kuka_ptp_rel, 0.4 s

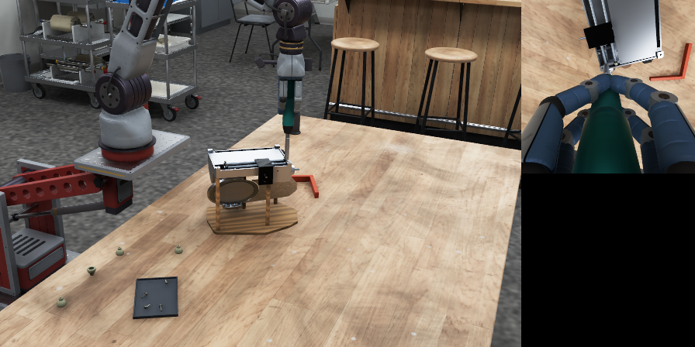R joints 5 20 91 0 69 -120, 841 -48 333, 0 0 -100, -42 91 0, 0, tips 21 -4 144, 18 7 145, -18 4 145, -18 -8 145. Torso joints 380. Base. Camera 1390 -1491 825, -36 84 -40, 91 41 2

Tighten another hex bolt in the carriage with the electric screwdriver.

PTP_REL {A1 0.81, A2 -2.00, A3 0.55, A4 0.02, A5 1.47, A6 1.41}
